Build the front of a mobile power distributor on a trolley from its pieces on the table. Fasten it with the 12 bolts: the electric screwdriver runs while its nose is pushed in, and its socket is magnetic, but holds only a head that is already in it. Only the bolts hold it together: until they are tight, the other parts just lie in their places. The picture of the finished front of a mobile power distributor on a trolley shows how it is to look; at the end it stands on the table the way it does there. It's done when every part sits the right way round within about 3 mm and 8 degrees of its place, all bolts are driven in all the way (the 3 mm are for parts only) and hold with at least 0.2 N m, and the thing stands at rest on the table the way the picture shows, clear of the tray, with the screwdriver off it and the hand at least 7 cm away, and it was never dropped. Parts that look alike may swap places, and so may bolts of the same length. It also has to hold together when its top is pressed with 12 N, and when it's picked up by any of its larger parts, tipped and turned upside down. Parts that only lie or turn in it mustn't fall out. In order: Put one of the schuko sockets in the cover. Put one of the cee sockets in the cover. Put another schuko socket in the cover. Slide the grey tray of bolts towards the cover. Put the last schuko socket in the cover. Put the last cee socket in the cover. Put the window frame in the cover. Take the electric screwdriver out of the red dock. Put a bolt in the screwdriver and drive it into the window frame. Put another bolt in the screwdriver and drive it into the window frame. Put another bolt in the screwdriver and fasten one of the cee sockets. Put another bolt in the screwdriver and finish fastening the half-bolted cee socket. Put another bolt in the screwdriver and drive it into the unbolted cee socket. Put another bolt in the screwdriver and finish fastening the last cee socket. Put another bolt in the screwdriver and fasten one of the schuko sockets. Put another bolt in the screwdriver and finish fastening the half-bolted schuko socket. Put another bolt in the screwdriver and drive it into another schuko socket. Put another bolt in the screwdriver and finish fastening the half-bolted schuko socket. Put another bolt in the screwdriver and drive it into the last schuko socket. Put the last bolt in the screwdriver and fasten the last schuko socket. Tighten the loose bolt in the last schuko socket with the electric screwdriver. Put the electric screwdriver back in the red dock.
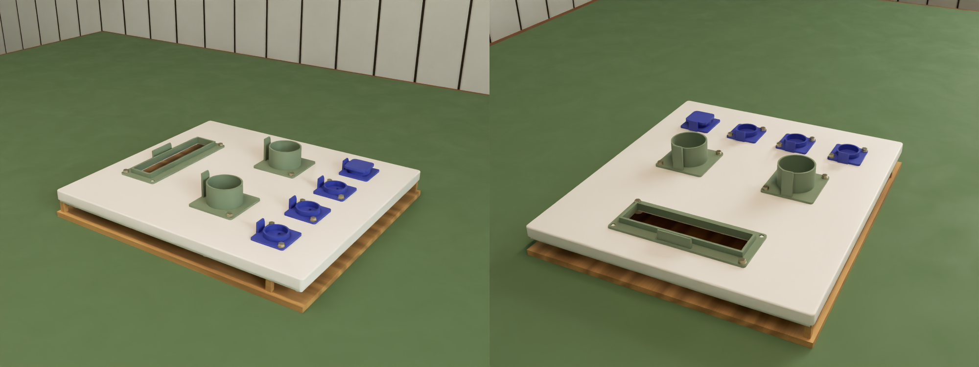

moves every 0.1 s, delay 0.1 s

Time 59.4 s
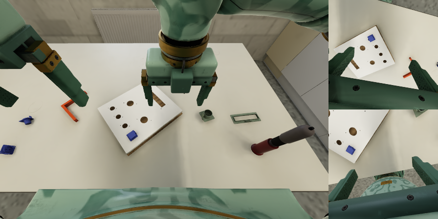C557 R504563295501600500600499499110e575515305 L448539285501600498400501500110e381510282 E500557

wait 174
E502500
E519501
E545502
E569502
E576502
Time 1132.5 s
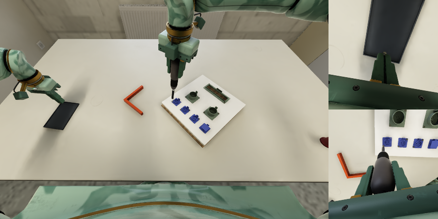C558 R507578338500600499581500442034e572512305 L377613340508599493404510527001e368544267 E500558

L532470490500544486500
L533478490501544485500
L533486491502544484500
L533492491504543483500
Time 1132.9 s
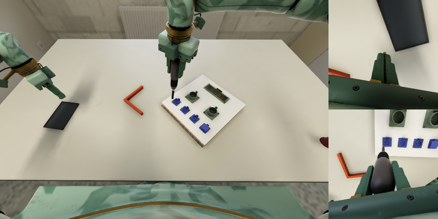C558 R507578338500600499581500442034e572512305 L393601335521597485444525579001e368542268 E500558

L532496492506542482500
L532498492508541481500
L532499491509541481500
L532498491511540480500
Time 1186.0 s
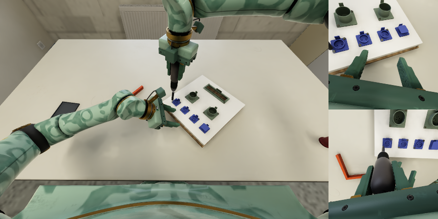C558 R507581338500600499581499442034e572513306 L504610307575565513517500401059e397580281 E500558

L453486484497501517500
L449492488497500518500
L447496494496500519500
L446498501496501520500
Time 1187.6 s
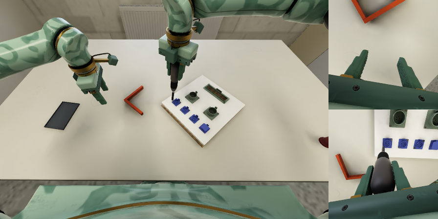C558 R507582338500600499581499442034e572513306 L434594325502600501517500401059e379541284 E500558

hold
hold
hold
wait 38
R500496499
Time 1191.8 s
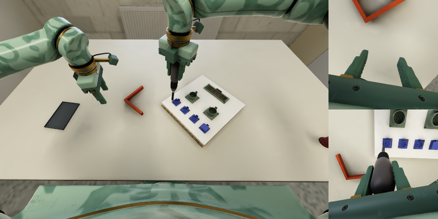C558 R507582338500600499581499442034e572513306 L434594325501600501516500401059e379541285 E500558

R500489499
R500481499
R500476499
R500473499
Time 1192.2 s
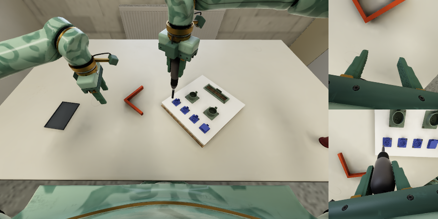C558 R507575338500600499581500442034e572509304 L434594325501600501516500401059e379541285 E500558

R500472499
R500474499
R500478499
R500483500
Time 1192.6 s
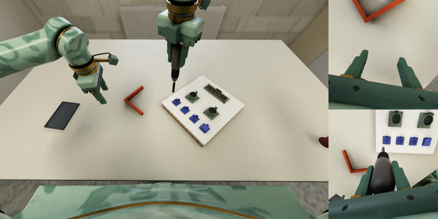C558 R507565338500600499581499442034e571503302 L434594325501600501517500401059e379541285 E500558

hold
R500497499
hold
R500498499
hold
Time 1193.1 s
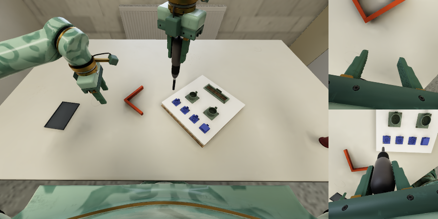C558 R507563338500600499581499442034e571502302 L434594325501600501516500401059e379541285 E500558

hold
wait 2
B496497500
B488490500
B479482500
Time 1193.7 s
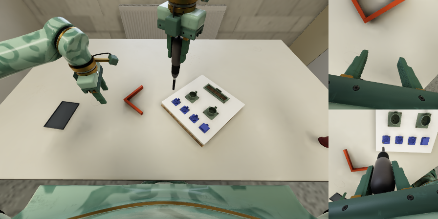C558 R507563338501600499581499442034e571502301 L434594325502600500516500401059e380541284 E500558

B470475500
B463470499
B461467499
B462468500
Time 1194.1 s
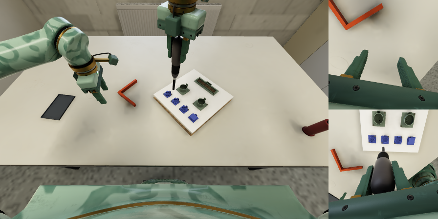C558 R507563338500600499581499442034e571502302 L434594325501600501517500401059e379541285 E500558

B465471500
B471476500
B480484500
B490492500
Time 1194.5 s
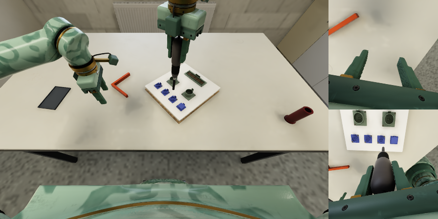C558 R507562338500600500581500442034e570502303 L434594325501600501516501401059e379541285 E500558

hold
hold
hold
hold
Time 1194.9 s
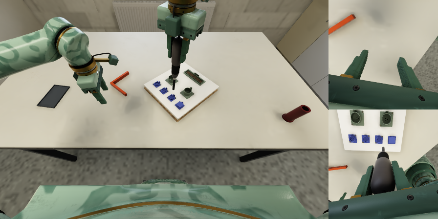C558 R507563338500600499581499442034e571502302 L434594325501600501516500401059e379541285 E500558

hold
hold
hold
hold
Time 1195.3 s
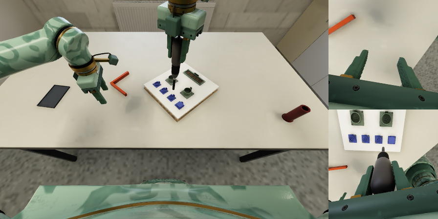C558 R507563338500600499581499442034e571502302 L434594325501600501517500401059e379541285 E500558

hold
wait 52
R503498499
R513498498500502500500
R525497496500504500500
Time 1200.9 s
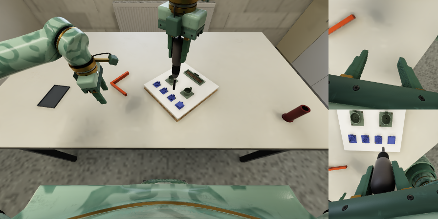C558 R509563338500600499581499441034e573502301 L434594325501600501516500401059e380541285 E500558

R537496495500505500500
R545495494500506500500
R549496492500507500500
R551497492500507499500
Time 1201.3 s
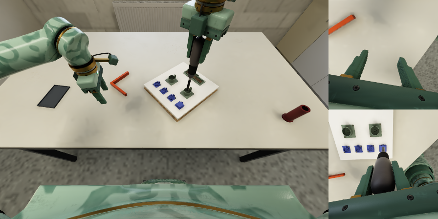C558 R527561336500600500575500434034e589502296 L434594325501600501516500401059e379541285 E500558

R552497492499507499500
R553498492499508500500
R553498492500508500500
R553498492500508499500
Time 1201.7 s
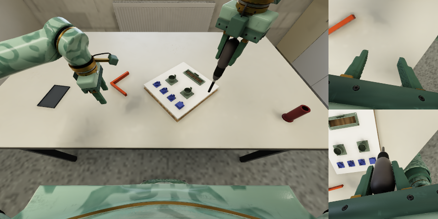C558 R550561333500600500567500426034e606503285 L434594325501600501516500401059e379541285 E500558

R552498492500507499500
R552499492500507499500
R553499492499508500500
R553499492499508500500
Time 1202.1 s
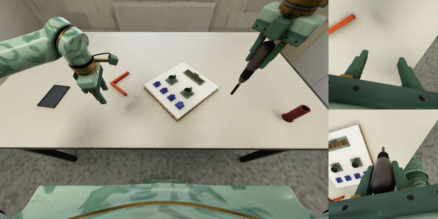C558 R572561330500600499559500419034e619507273 L434594325501600501516500401059e379541285 E500558

R553499493500507499500
R553499494500507499500
R552499494500508499500
R552499493500508499500
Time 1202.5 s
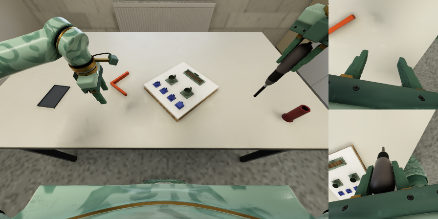C558 R595561327500600499549499413034e627512261 L434594325501600501517500401059e379541285 E500558

R553498493500507500500
R554498493500508500500
R553499493500508499500e508515486
R552499493500507499500
